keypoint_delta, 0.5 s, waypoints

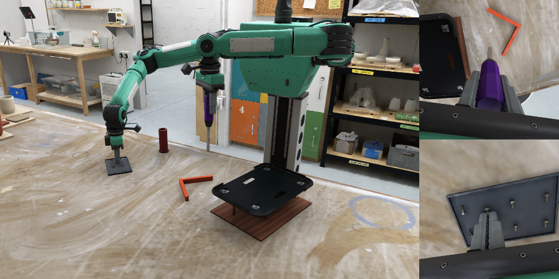R -387 634 1300, -3 100 -1, 33 0 -94, 2. L 4 335 1083, 2 100 0, -49 0 87, 29. Base. Camera 650, 0 38 92, 100 -1 0

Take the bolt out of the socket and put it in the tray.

R500497500497501506502501493 L500499500514500475486501525 B500500500
